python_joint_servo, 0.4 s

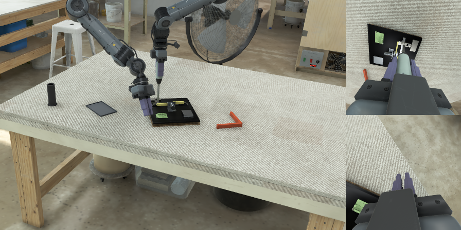R joints 18 42 -68 83 2 -38 53, 472 -262 888, 57 0 -82, 28 -94 19, 11. L joints 64 -11 -120 88 -65 -25 86, 228 -84 967, 1 1 -100, -97 25 0, 35. Torso joints 688. Base. Camera 1857 -953 1663, -77 45 -45, 48 87 6
right.servo_j([0.321, 0.741, -1.186, 1.447, 0.029, -0.657, 0.924])
right.gripper.move(0.011)
left.servo_j([1.111, -0.193, -2.102, 1.532, -1.133, -0.440, 1.496])
left.gripper.move(0.035)
torso.move(0.688)
base.move(0.000, 0.000, 0.000)

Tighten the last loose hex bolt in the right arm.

left.servo_j([1.109, -0.187, -2.105, 1.535, -1.128, -0.442, 1.492])
left.gripper.move(0.000)
